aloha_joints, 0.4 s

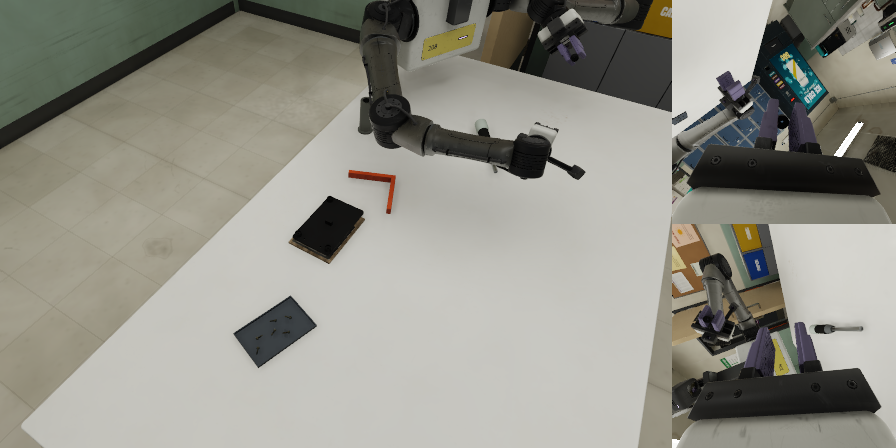R joints 76 34 -68 68 143 -87 9, 584 -130 186, -40 85 -34, 14 -31 -94, 28. L joints 92 32 -75 135 33 -92 27, 477 45 307, 90 -27 -35, 44 50 75, 17. Torso joints 183. Base. Camera 1080 -1011 865, -57 35 -74, 52 86 0
[1.610, 0.557, -1.302, 2.359, 0.584, -1.602, 0.463, 0.18, 1.319, 0.589, -1.192, 1.187, 2.500, -1.524, 0.165, 0.29, 0.183, 0.000, 0.000, 0.000]

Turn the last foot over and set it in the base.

[1.375, 0.520, -1.397, 2.245, 0.143, -1.229, 0.516, 0.00, 1.320, 0.589, -1.192, 1.187, 2.500, -1.523, 0.165, 0.29, 0.183, 0.000, 0.000, 0.000]
